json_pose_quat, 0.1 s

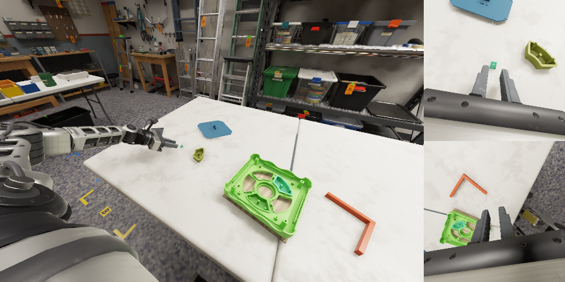R 389 -299 296, 0 0 -100, -87 -50 -1, 17. L 495 480 39, 70 -40 -59, -50 -87 0, 22. Base. Head 30 38. Camera 115 43 486, 68 39 -61, 50 -87 0
{"right": {"position": [0.389, -0.299, 0.296], "rotation": [0.002, -0.866, 0.499, -0.002], "gripper": 0.017}, "left": {"position": [0.495, 0.480, 0.039], "rotation": [0.117, 0.862, -0.228, 0.438], "gripper": 0.022}, "base": [0.000, 0.000, 0.000], "head": [0.524, 0.662]}

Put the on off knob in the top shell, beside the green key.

{"right": {"position": [0.390, -0.299, 0.296]}, "left": {"position": [0.508, 0.474, 0.029], "rotation": [0.123, 0.861, -0.230, 0.438]}, "head": [0.523, 0.662]}
